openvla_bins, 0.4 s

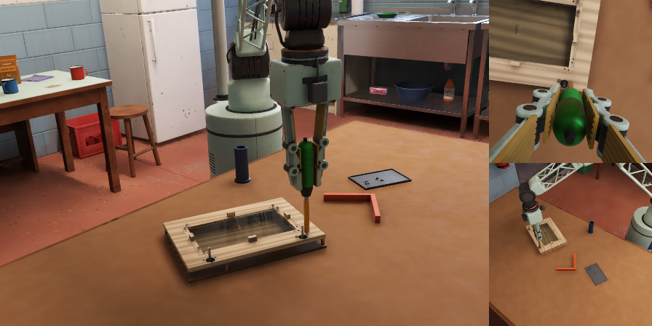R 128 26 1062, 5 93 37, 93 -18 32, 31. Base. Camera 574, -5 -94 -35

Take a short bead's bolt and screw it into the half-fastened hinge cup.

128 131 129 128 128 128 29 128 128 128
